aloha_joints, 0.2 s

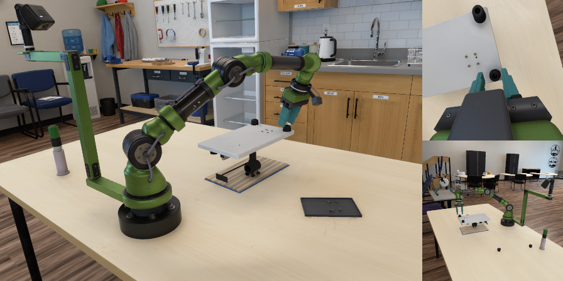R joints 26 52 12 46 -22 106 -132, 542 -124 933, 4 37 -93, 98 -17 -2, 40. Camera -481 -666 1258, 71 63 -32, 65 -76 -6
[0.447, 0.903, 0.203, 0.802, -0.376, 1.845, -2.311, 0.42]

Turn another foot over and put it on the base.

[0.416, 0.835, 0.220, 0.871, -0.375, 1.852, -2.304, 0.42]
